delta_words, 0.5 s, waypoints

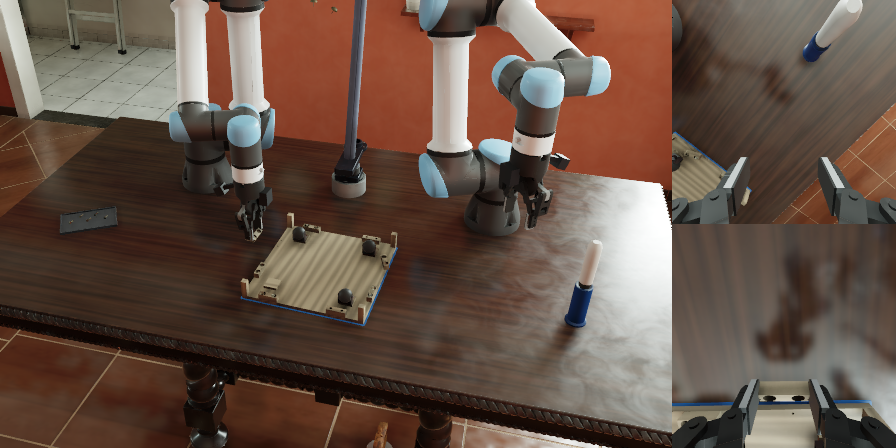R -206 1013 1478, 2 100 -1, 33 1 94, 46. L 380 779 1198, 0 100 1, 43 1 -90, 63. Camera 1075, 0 56 83, 100 -1 0

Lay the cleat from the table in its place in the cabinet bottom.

R right 36 down 6 away 5 tipnear 7 ccw 1 tipright 21 close 12 L right 0
